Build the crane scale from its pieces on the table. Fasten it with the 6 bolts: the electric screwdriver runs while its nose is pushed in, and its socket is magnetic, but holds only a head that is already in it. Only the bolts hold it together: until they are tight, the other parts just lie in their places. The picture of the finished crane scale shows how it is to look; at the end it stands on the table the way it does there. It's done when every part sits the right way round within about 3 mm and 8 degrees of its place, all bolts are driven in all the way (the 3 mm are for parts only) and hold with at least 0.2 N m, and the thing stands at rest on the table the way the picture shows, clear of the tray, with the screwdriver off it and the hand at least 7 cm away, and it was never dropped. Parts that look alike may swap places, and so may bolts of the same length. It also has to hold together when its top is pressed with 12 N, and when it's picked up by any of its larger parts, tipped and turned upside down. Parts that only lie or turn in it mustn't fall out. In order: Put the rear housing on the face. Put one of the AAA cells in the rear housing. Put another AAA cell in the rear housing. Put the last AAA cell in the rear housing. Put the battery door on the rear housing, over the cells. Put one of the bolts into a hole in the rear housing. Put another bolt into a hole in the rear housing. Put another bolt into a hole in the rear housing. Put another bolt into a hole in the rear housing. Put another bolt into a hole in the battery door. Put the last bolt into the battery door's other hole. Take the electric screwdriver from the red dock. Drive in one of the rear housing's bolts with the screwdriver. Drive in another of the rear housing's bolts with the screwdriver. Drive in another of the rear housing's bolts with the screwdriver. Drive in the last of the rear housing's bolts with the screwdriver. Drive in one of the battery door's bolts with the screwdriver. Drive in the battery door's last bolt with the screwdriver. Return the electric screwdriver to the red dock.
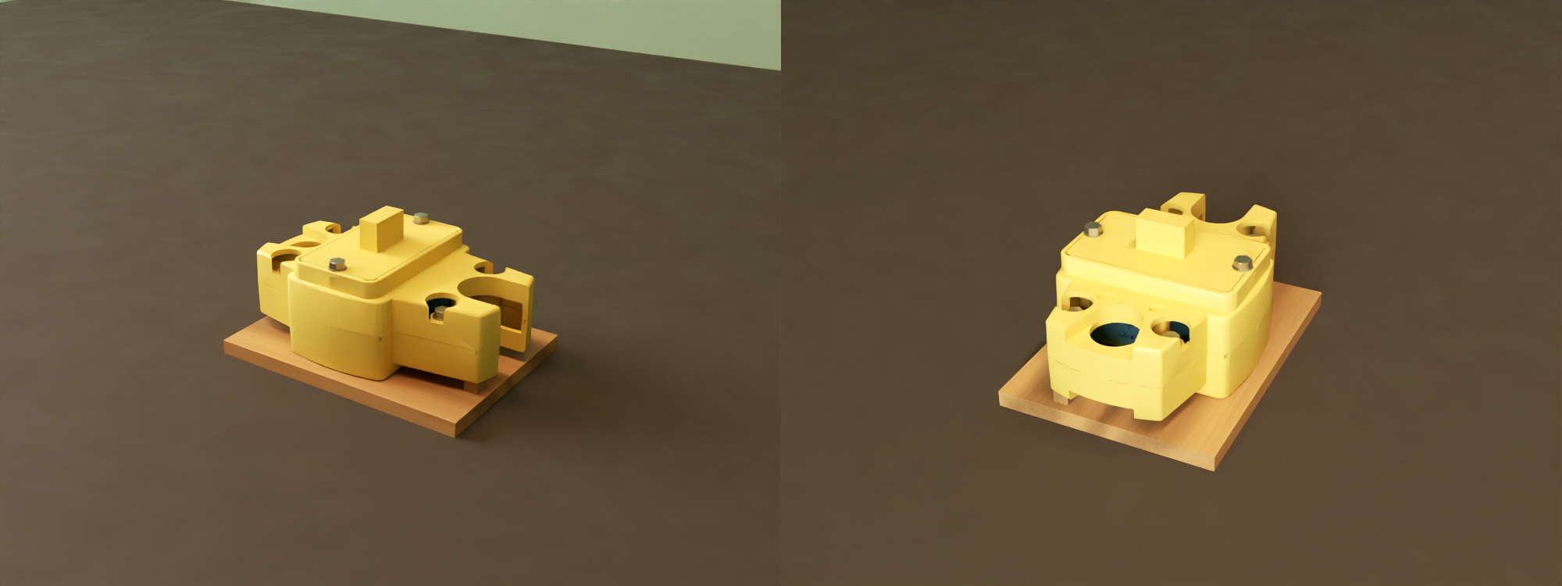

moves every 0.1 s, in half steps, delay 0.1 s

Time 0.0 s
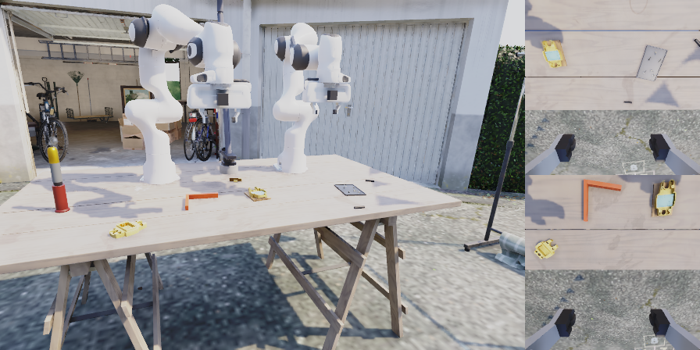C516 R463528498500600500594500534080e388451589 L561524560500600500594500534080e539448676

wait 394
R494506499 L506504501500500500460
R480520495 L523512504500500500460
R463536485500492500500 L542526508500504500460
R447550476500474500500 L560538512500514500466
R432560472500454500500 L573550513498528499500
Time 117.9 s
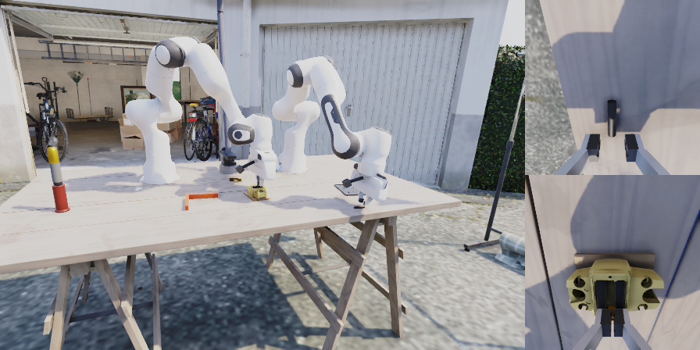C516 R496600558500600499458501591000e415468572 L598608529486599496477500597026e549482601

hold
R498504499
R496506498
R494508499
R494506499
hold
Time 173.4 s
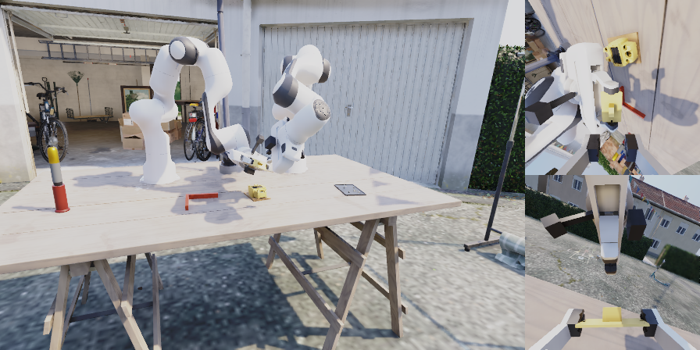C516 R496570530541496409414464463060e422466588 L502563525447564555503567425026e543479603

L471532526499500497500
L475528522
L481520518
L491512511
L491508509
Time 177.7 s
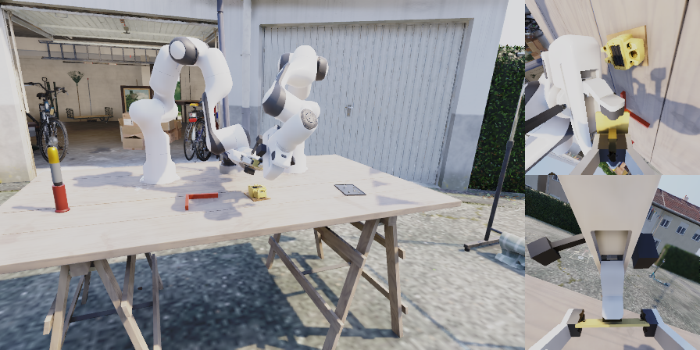C516 R496571529540497409414464463060e422466588 L495570531448565555503566425007e541477605

hold
hold
hold
hold
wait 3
R497500507 L503496497
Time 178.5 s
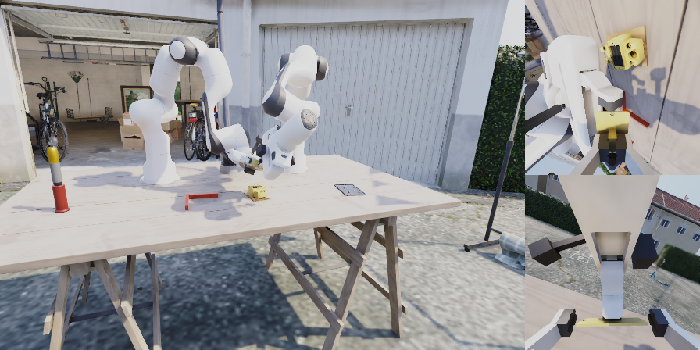C516 R496571530540496409414464463078e422466589 L495570531448565555503566425007e541477605

R493500516 L508490493
R490500528 L514484489
R488502532500500500482 L515480485
R476500535 L513470491499512508500
R457498533500502500500 L506458501495528515500
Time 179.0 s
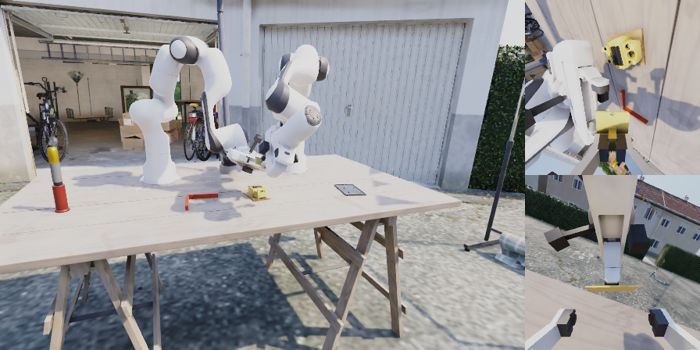C516 R492571536541497409414464463076e420464591 L498565528448564556500566425007e542477604

R431492513503510499500 L502462516491544525500
R407488482507520499500 L498476530487556529500
R395482460514532498500 L495496540484564530500
R394478453519540497500 L492508542483566528500
R397476451520542496500 L492518542480566526500
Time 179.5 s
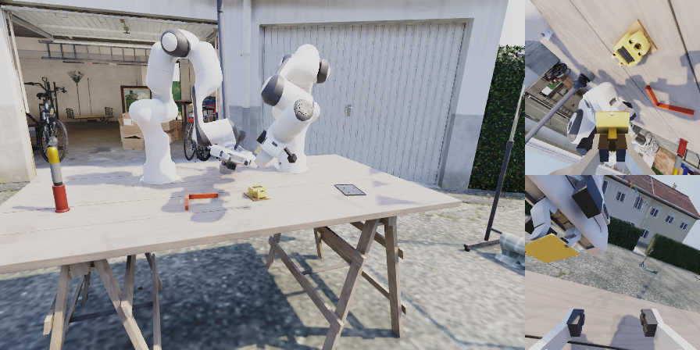C516 R469567533522505403408468478060e408456594 L498560536465562571447549431007e542479603

R396478453522542495500 L493524541478566525500
R396478453523544493500 L493524536473566525500
R396478453524544491500 L493528534471564524500
R395480455525542489500 L494530532470564522500
R394480457525540487500 L495532531469564521500
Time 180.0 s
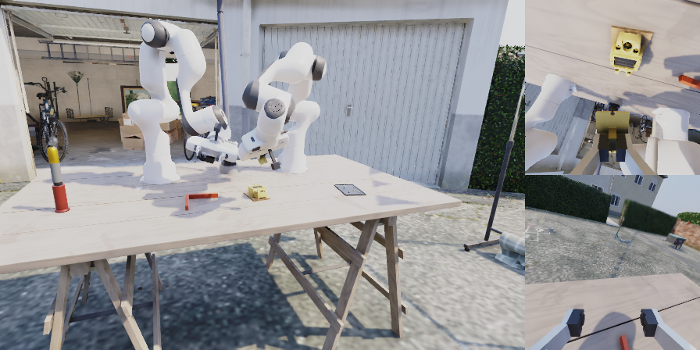C516 R443562522487524404403475506060e390449598 L496567545490573568408518466007e539473608

R390476453525544483500 L494538537469570521500e481460542
R388480461525542483500 L493532530466568522500
R389482468523540482500 L497534525466564522500
R392484471524540480500 L497538521466564522500
R393484474525538478500 L496540518466564522500
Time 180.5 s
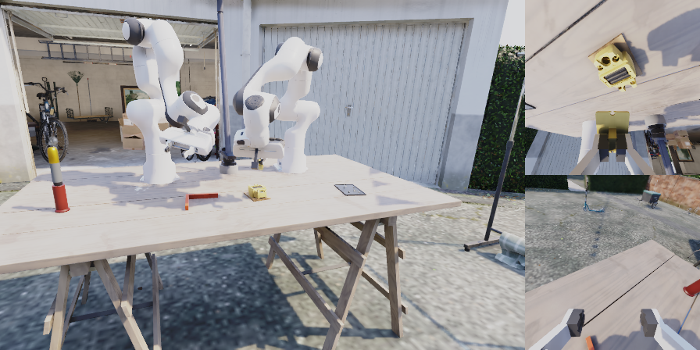C516 R414557512461548421408486537060e372447605 L495577553509589544404497526007e537464619

R395480475525538478500 L498540514466564522500
R396480477524536476500e442508531 L499542513468564523500
R397482480522536475500 L498544510468564523500
R395484486523536473500 L499544508470564522500
R395486490521536472500 L498548505471562520500
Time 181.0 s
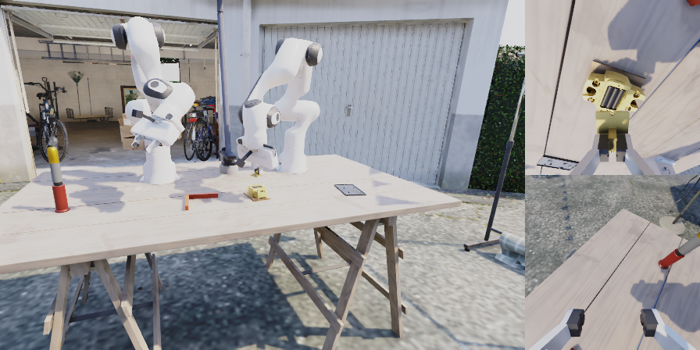C516 R386552507452572449423493563060e358449614 L494588556507599511438496578007e538459625

R395484495519536471500 L497546501480546515500
R394484496519534471500 L499542502490524508500
R394484496518534469500e463514525 L501532498497508503500
R393484500518534469500 L501524498e510514478
R394484503517534468500 L500514500
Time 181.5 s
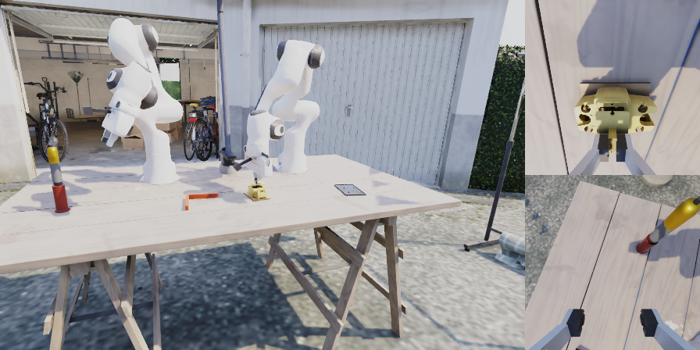C516 R358548506464590477445499583060e348453622 L494597556502600500458500591007e540463620

R395482503515534467500
R395484505515534467500 L500500500499500502500
R396486506513534466500
R398490507510532467500
R401492510509528471500e479508493
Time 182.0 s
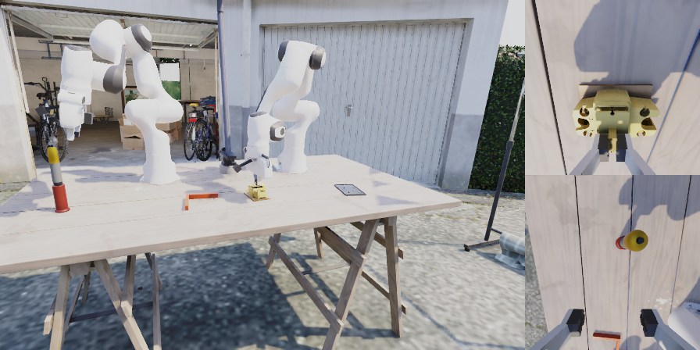C516 R331544507490599496472501596060e343455623 L494598556501600500458500591007e540463619

R413498509506520481500
R430504506503512488500
R457514503
R479522502 L500500500
R496518500
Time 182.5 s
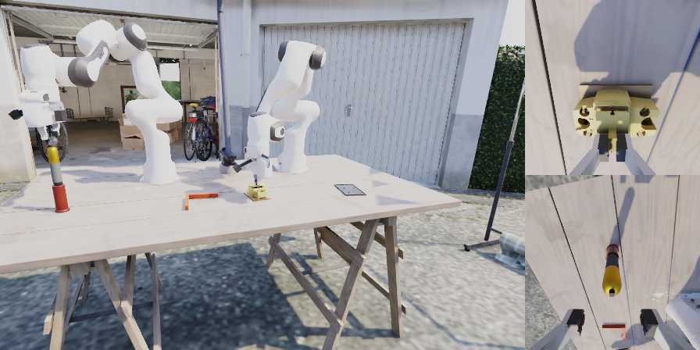C516 R315547509501600499482501598060e340455620 L494598556501600500458500591007e540463619

hold
hold
hold
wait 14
L500502500
L498506499
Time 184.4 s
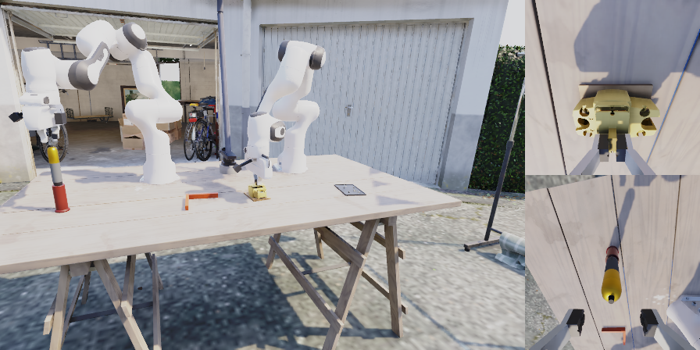C516 R315548509500600499482501598060e340455619 L494598556501600500458500591007e540463619

L498510499
L500510500
L501508498
L501504498
hold
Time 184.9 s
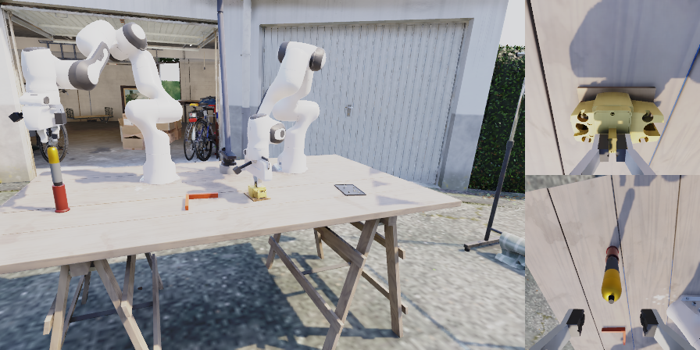C516 R315548509500600499482501598060e340455619 L494600556501600500458500591007e540464617

L500502504
hold
L500502500
L499500497501500498500
L502500501
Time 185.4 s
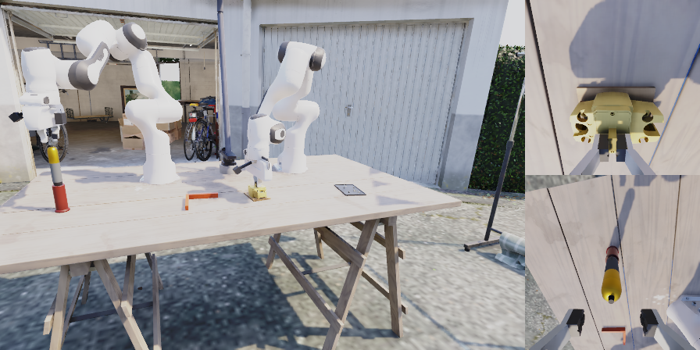C516 R315548509500600499482501598060e340455619 L494600556501600500457500590007e540464617

hold
L497500501
hold
L500502500
L503502499
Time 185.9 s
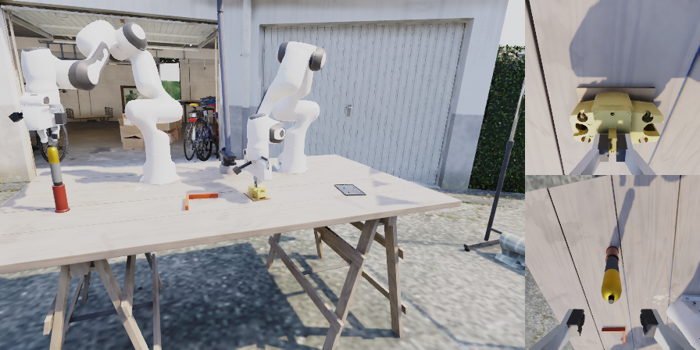C516 R315548509500600499482501598060e340455619 L494600556501600500457501590007e540464618

L503504499
L500504500
hold
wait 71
L499504502502500501517
hold
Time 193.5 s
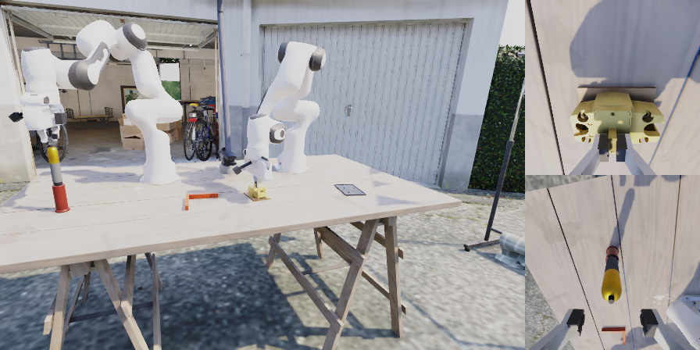C516 R315548509500600499482501598060e340455619 L494600556501600500457500590008e540464617

L499504502501500498500
hold
L501496498
L503480499
L504462502
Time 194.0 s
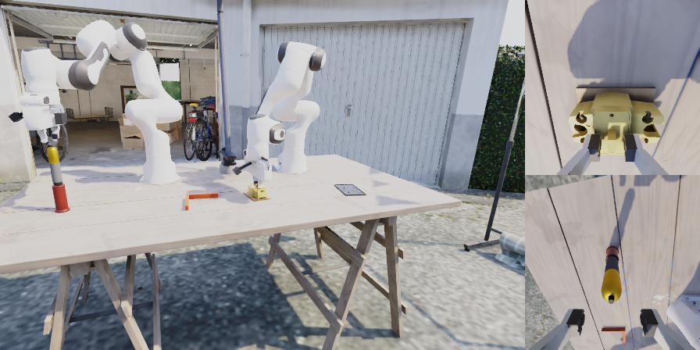C516 R315548509500600499482501598060e340455619 L494599556501600500457500590024e540464618

L526450511500494500500
L554452522500488500500
L584468529500482500500
R500500500 L601486534503478499488
L612500535503474497500
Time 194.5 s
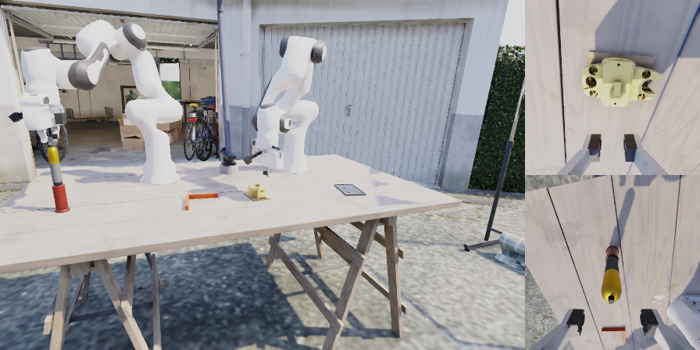C516 R315548509500600499482501598060e340455619 L510590562501600500447500585024e543455633

L612504533503474499500
L611506532501474498500e524490529
L610508529502474496500
L609508527503476497500
L611506521503476499500
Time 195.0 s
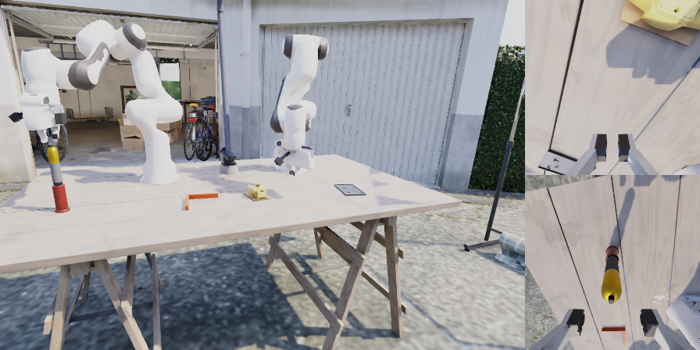C516 R315548509500600499482501598060e340455619 L538591569503600502429500570012e548452640

L613508518501474498500
L612508513501474498500e544504504
L613510507503474499500
L614512501503474499500
L615514497501474498500
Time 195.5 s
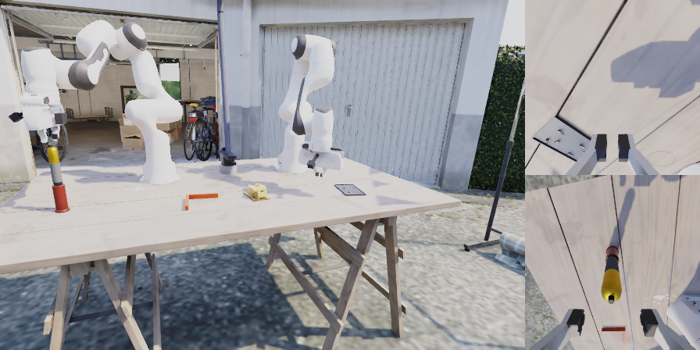C516 R315548509500600499482501598060e340455619 L568594572502600504415500552012e561454641

L614516496501476498500
L609522492503476499500
L599532490503478499500
L573544493501484498500
L545550498501490498500
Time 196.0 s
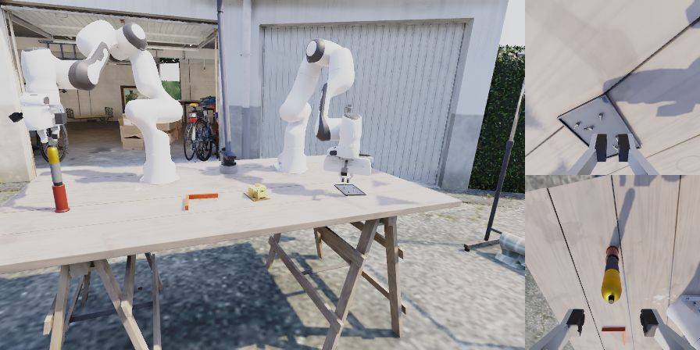C516 R315548509500600499482501598060e340455619 L594601570502600506406499534012e576461637

L517544501
L504532500499498497500
L498516499
L498506499
hold
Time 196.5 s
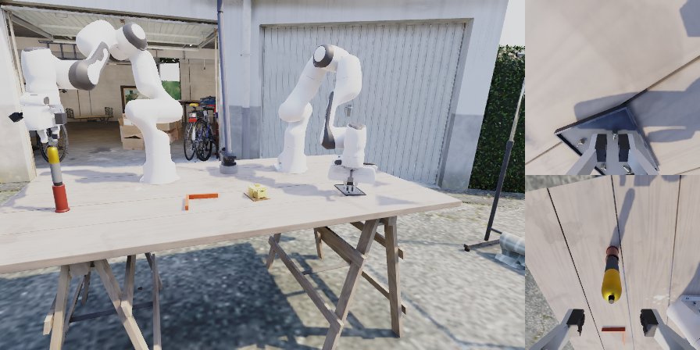C516 R315548509500600499482501598060e340455619 L597608570503600506405500532012e581466633

L498500499
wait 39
L500502500500498500500
L500510500500494500500
L498516499500490500500
L498514499
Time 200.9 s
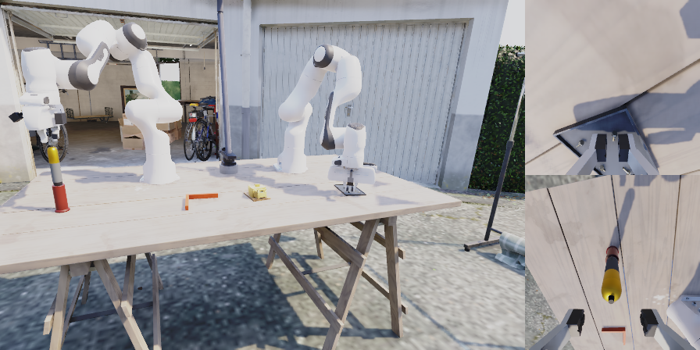C516 R315548509500600499482501598060e340455619 L597609570502600506404500529012e581467631

L500510500
L500506500
L499504502
hold
L500502500500500500488
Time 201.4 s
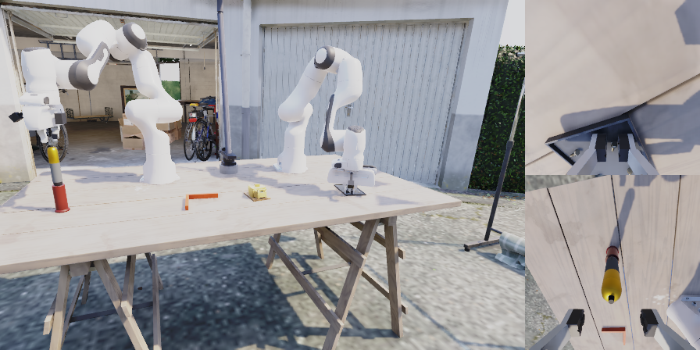C516 R315548509500600499482501598060e340455619 L596611570502600506404501527012e582468630

L500502500
hold
hold
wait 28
L500494500
L500476500
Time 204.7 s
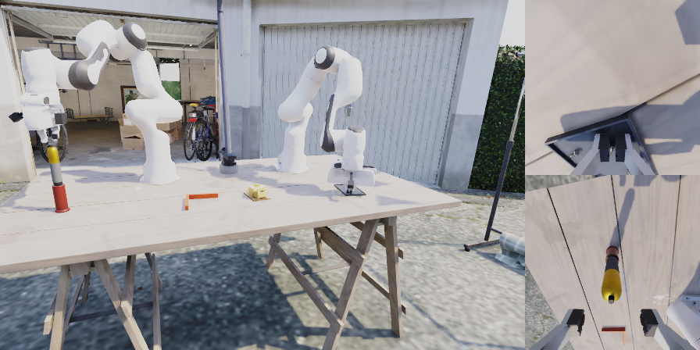C516 R315548509500600499482501598060e340455619 L596611570502600506404500527006e582467631

L495454496497492501500
L485436485490474502500
L474432471484454502500
L462442457478438501500
L456460452475432497500
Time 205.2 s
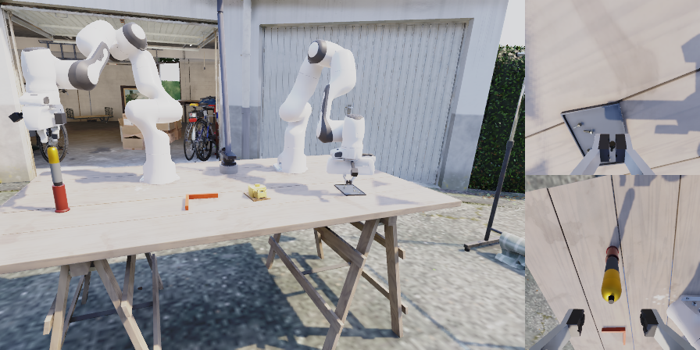C516 R315548509500600499482501598060e340455619 L591596565501600496400501496006e572459637

L457476450476438494500
L460484452477444492500
L463490455480448491500
R500500500 L464492462483454490500
L464494464484456491500
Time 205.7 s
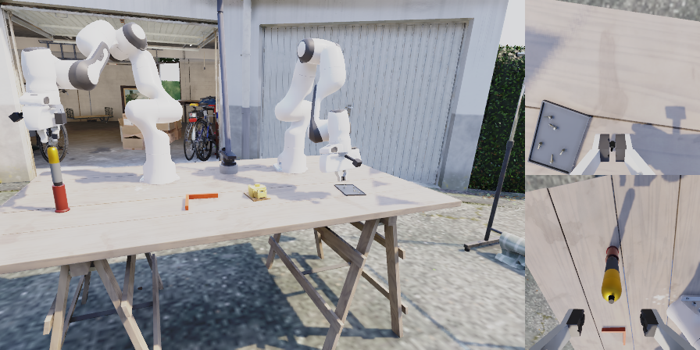C516 R315548509500600499482501598060e340455619 L581592553515597480416502446006e561458631

L463494466485456489500e442504472
L461494465488456488500
L460492467489456486500
L457490468488450482500
L446490465488438477500e439506486
